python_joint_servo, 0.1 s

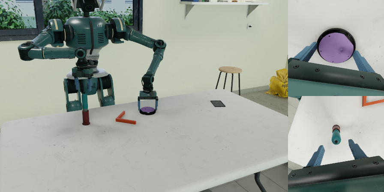R joints 75 39 -83 108 -102 91 -71, 422 -136 990, 0 0 -100, 64 77 0, 70. L joints 62 52 -102 92 -112 58 27, 406 292 786, -1 1 -100, -36 -93 0, 104. Torso joints 489. Base. Camera 1933 -463 1491, -85 40 -34, 42 91 1
right.servo_j([1.301, 0.679, -1.455, 1.892, -1.783, 1.584, -1.246])
right.gripper.move(0.070)
left.servo_j([1.079, 0.915, -1.789, 1.610, -1.951, 1.005, 0.471])
left.gripper.move(0.104)
torso.move(0.489)
base.move(0.000, 0.000, 0.000)

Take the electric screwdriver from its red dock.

left.servo_j([1.080, 0.918, -1.788, 1.615, -1.951, 1.006, 0.472])
